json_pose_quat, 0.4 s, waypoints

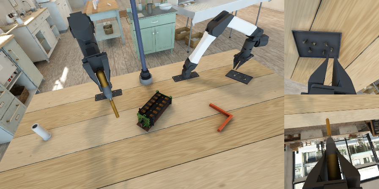R 415 -228 359, 80 17 -58, -20 98 0, 30. L 149 634 49, -1 2 -100, -94 -33 1, 16. Camera 820 -148 682, -70 9 -70, 23 97 -11
{"right": {"position": [0.415, -0.228, 0.359], "rotation": [0.455, -0.089, 0.885, 0.048], "gripper": 0.030}, "left": {"position": [0.149, 0.634, 0.049], "rotation": [0.005, -0.817, 0.577, 0.012], "gripper": 0.016}}

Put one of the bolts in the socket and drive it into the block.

{"right": {"position": [0.354, -0.084, 0.341], "rotation": [0.442, -0.274, 0.842, 0.146], "gripper": 0.025}}
